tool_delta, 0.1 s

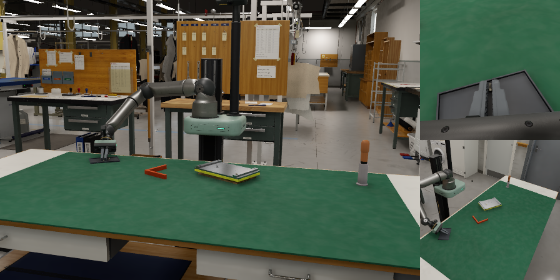R -539 513 2070, 11 47 -87, -99 0 -13, 6. Base. Camera 532, 0 20 98, 100 -1 0

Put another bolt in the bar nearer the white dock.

R512497495500500500494 B500500500
